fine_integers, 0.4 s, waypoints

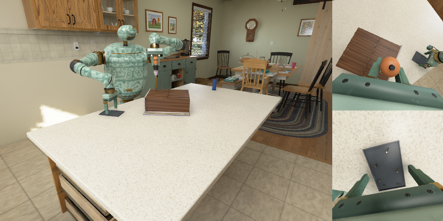R 577 -199 792, -1 0 -100, 82 -57 -1, 109. L 548 140 1081, 51 -12 -85, -22 -97 0, 35. Base. Camera 1854 -268 1240, -88 33 -35, 35 94 0
57740,-19899,79250,-27758,-14632,102,10948,54824,13988,108076,29483,-3342,8344,3499,0,0,0

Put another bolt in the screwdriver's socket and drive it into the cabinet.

57648,-19902,77484,-27770,-14637,31,10948,54775,13984,108189,29478,-3343,8364,0,0,-8,0
